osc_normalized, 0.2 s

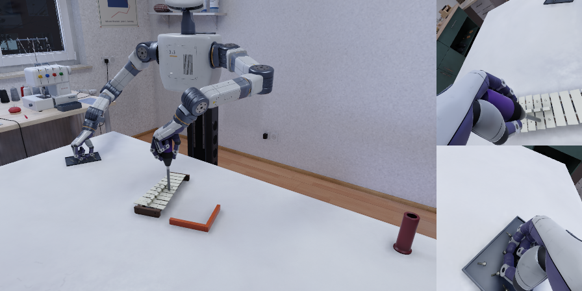R 498 -324 -1, 12 29 -95, 92 -39 0, 0, tips 18 39 106, 19 53 108, 6 43 74, -10 40 66, -21 39 60. L 647 196 171, 0 1 -100, -42 91 1, 27, tips 15 -23 124, 24 -65 125, 6 -65 125, -10 -44 56, -22 -42 51. Base. Camera 1510 713 617, -87 -33 -38, -36 93 1

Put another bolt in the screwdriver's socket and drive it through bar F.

[0.000, 0.000, 0.000, 0.000, 0.000, 0.000, 1.00, 0.005, 0.002, -0.012, -0.001, -0.002, -0.008, 0.000, 0.000, 0.000, 0.000, 0.000, 0.000, 0.000, 0.000, 0.000, 0.000, 0.000, 0.000, 0.000, 0.000, 0.000, 0.75, 0.000, 0.000, 0.000, 0.000, 0.000, 0.000, 0.000, 0.000, 0.000, 0.000, 0.000, 0.000, 0.000, 0.000, 0.000, 0.000, 0.000, 0.000]
